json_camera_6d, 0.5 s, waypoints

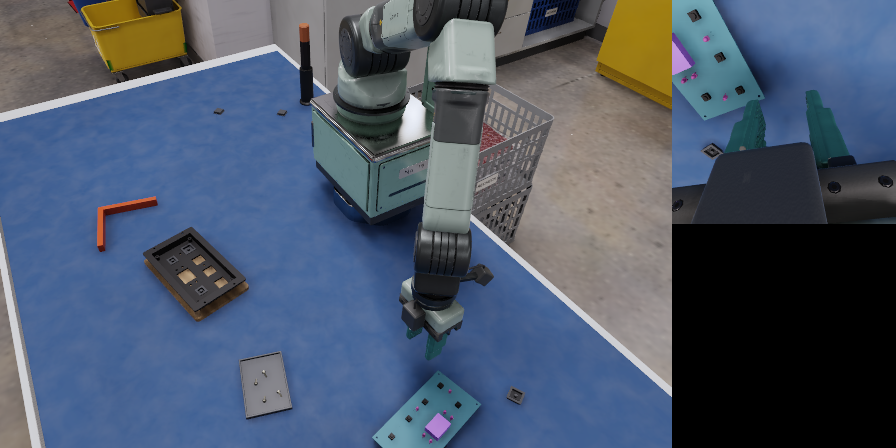R 148 196 891, 0 72 69, -54 -58 61, 39. Camera 1602, 0 -72 -69
{"arm": {"position": [0.148, 0.196, 0.891], "rotation": [-0.839, 0.380, -0.390, -0.545, -0.579, 0.606], "gripper": 0.039}}

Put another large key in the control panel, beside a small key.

{"arm": {"position": [0.304, 0.263, 0.871], "rotation": [-0.496, 0.602, -0.625, -0.868, -0.345, 0.357], "gripper": 0.039}}
